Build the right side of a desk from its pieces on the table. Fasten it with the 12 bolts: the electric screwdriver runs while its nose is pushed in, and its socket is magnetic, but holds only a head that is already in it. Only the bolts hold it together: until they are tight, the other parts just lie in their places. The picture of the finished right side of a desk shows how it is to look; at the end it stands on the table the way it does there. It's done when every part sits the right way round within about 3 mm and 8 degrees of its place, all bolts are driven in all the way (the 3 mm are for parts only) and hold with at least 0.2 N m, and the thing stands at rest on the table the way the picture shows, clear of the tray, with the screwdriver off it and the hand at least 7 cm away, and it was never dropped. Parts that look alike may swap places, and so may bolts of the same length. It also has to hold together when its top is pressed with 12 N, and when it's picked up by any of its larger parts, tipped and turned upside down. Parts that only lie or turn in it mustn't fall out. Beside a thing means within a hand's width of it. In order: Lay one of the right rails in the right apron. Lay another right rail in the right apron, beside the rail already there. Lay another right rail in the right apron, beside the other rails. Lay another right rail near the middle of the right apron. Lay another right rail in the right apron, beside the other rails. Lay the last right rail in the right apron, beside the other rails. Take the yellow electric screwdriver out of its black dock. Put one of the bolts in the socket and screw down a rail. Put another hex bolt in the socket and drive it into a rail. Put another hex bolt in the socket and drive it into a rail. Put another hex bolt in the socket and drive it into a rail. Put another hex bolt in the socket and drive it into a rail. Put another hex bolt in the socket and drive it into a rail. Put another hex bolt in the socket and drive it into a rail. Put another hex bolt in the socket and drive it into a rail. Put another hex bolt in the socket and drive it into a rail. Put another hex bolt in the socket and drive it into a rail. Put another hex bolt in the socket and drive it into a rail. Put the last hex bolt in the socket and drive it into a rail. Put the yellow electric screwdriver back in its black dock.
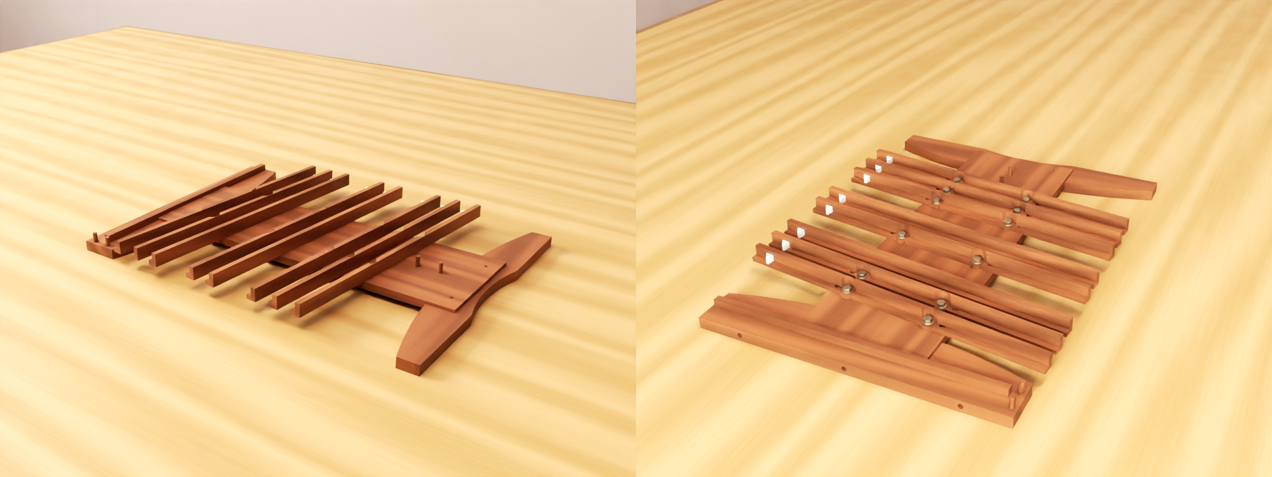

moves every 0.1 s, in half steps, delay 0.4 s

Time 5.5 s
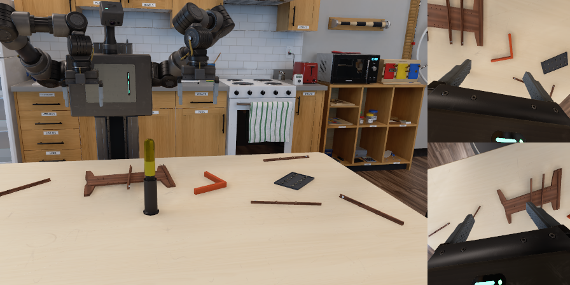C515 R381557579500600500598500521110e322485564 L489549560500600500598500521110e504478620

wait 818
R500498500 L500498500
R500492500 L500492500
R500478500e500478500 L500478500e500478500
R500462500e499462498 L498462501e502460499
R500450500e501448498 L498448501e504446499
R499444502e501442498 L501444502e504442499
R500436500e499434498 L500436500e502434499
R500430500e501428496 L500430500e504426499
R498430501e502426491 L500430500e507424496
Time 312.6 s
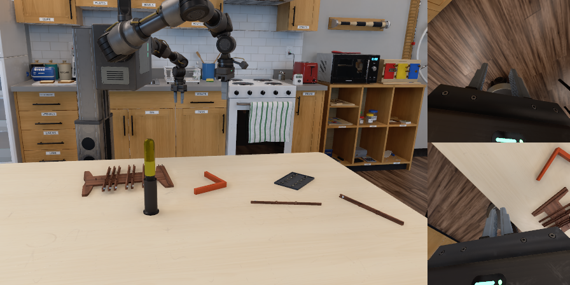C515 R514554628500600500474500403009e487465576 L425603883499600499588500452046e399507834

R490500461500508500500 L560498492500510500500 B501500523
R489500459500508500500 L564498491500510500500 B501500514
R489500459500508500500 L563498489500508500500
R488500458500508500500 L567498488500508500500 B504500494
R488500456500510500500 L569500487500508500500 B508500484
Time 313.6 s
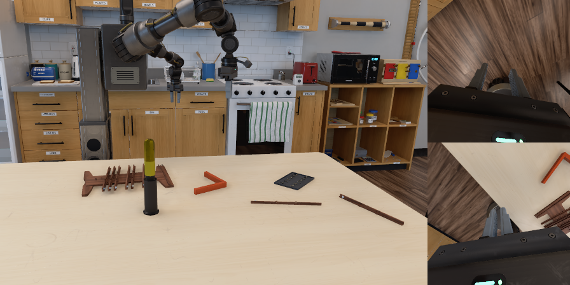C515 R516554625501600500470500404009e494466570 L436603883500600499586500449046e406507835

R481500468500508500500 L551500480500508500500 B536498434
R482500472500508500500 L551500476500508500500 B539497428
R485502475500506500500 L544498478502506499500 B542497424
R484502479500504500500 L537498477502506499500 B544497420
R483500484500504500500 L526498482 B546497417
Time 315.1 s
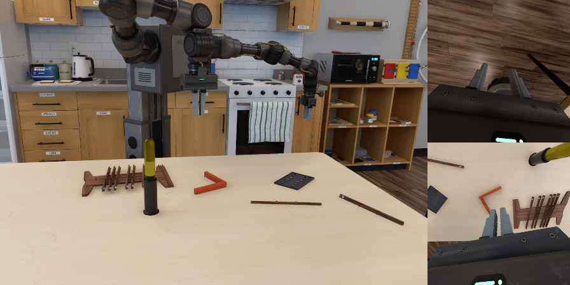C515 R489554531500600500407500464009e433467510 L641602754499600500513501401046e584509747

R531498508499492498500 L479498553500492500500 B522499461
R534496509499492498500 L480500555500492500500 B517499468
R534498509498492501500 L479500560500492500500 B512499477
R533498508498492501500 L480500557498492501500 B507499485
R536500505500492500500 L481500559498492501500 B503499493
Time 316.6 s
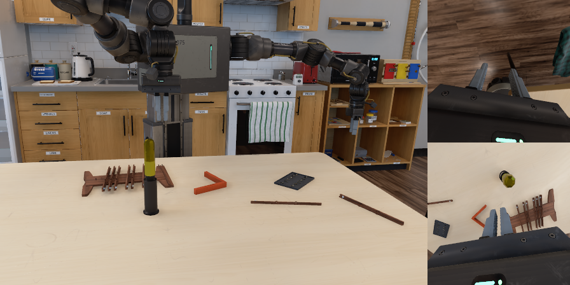C515 R458554511500600500400500496009e400466512 L674602674499600500481500402046e619507687

R472502503 L495496458500506500500 B499499419
R481500505500504500500 L495498472500504500500 B499499417
R486498510 L494500479 B500499413
R491498506500502500500 L496500485500502500500 B499499415
L498500492 B499499417
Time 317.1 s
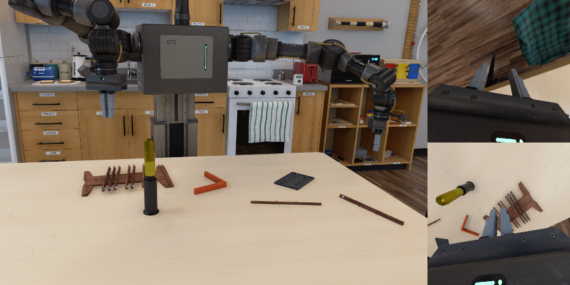C515 R411554521501600500405501531009e359468537 L670602598500600500447500415046e623507635

R502500499 L502500506 B499499418
R504500499 L505498511 B499499421
R509500495500498500500 L509498516500498500500 B499499426
R512498491500496500500 L514500521500496500500 B499499431
R515498486500494500500 L519502526500494500500 B499499438
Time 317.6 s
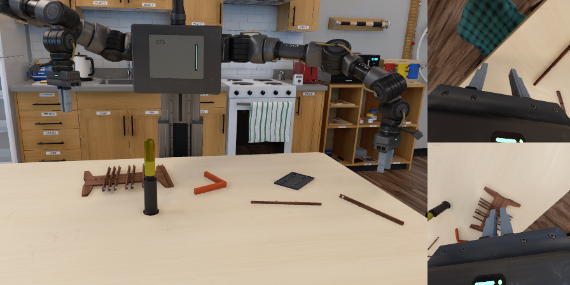C515 R377554541501600500418501557009e328469575 L647603541500600501425500433046e610508585

R518500481500494500500 L526500534500494500500 B499499446
R523500477500494500500 L531500539500494500500 B499499454
R524498475501494502500 L536500542500492500500 B499499462
R526498472501492502500e524486467 L539500543500492500500 B499499472
R527500468500492500500 L544500546500492500500 B500499481
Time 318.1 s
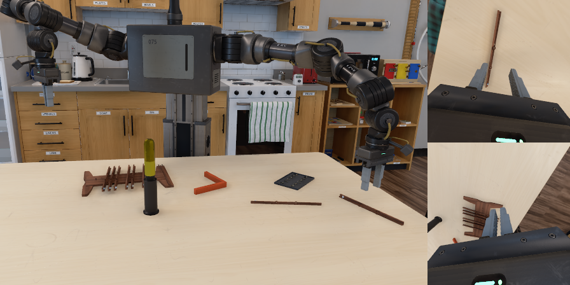C515 R356554561501600500431501573009e317468604 L620602504500600501413500451046e595507555

R526500466500492500500 L547502550500492500500
R527500468500492500500 L544502548500490500500
R525500470500492500500 L541500545500492500500
R518498481498494501500 L527498530498496501500
L512498515500498500500
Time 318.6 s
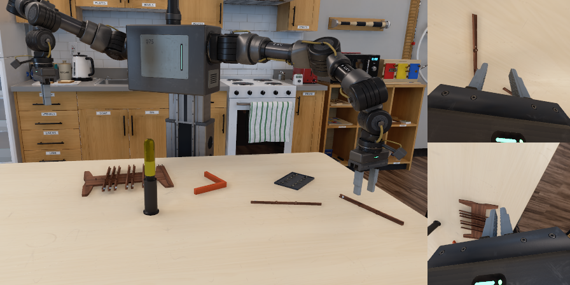C515 R355554563500600500433500574009e319466609 L618602502500600501412501452046e593507552

R499500498
hold
hold
hold
hold
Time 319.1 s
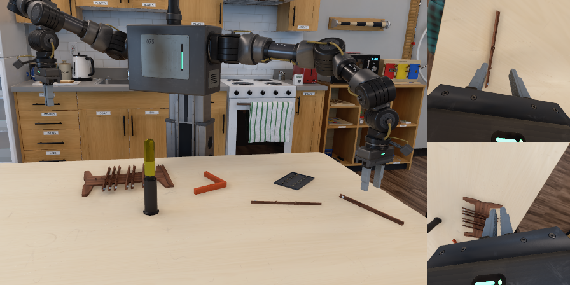C515 R359554558500600499429500571009e322466604 L625602509500600501414500448046e597507558

R501500502 L500500500
R498500501 B500500500
hold
hold
hold
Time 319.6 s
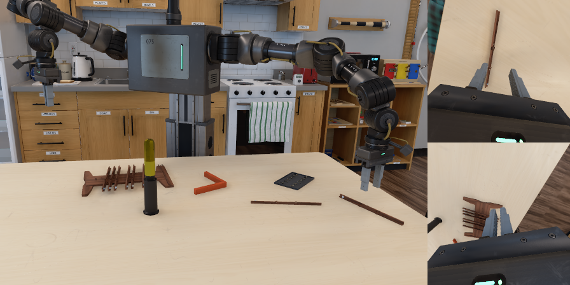C515 R359554558500600499429500571009e322466604 L625602509500600501414501448046e597507558

hold
hold
hold
hold
hold
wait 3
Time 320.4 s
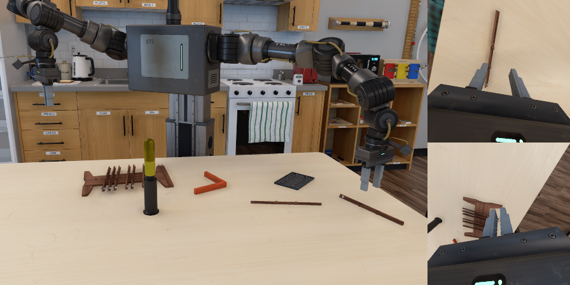C515 R359554558500600499429500571009e322466604 L625602509500600501414501448046e597507558

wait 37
L501502504
L505508509
L508518514500498500500
L512530522500496500500
L515536523
L516538521498498501500
L512532513
L506522509
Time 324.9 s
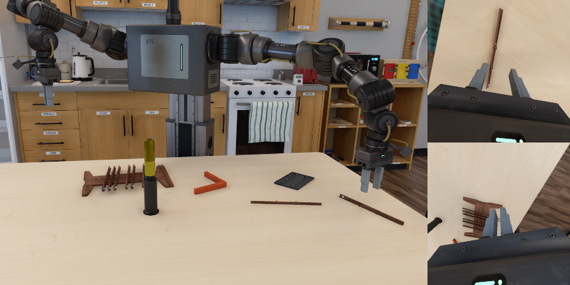C515 R359554558500600499429500571009e322466604 L627607513500600501415501447046e598508559

L501510504
L500504500
hold
L500500500
hold
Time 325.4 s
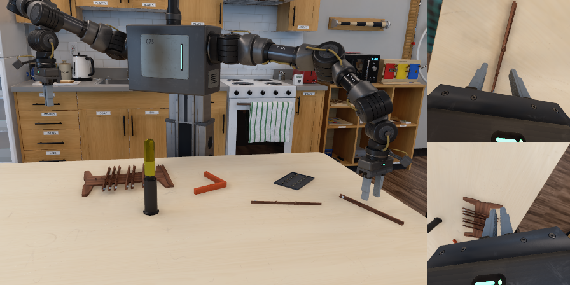C515 R359554558500600499429500571009e322466604 L629613515500600500416500446046e598511560

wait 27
L500500500500498500464
L500502500
L500506500
L500512500
L501520498
L501522498
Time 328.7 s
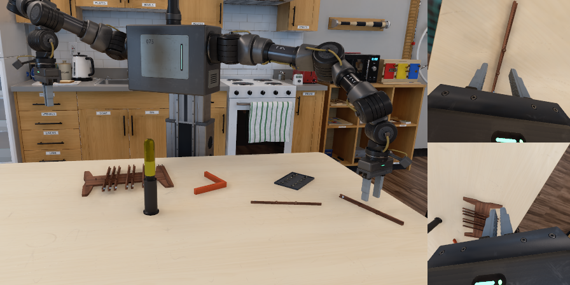C515 R359554558500600499429500571009e322466604 L629613515500600500416500446037e598511560

L501522498
L499520498
L500518500
L501514502
L501512502
